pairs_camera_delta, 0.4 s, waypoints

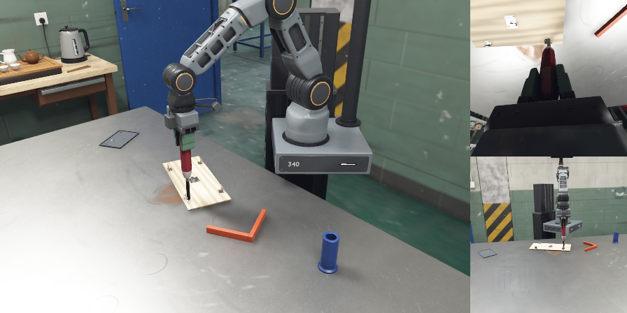R -142 -39 1174, 2 88 47, 52 39 -76, 28. Base. Camera 1477, -2 -88 -47

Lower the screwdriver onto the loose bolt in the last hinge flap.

position x=-1 y=-1 z=+2 rotation rx=+0.1 ry=-0.1 rz=+0.3 grip=-28 | base forward=+0 left=+0 turn_left=+0.0
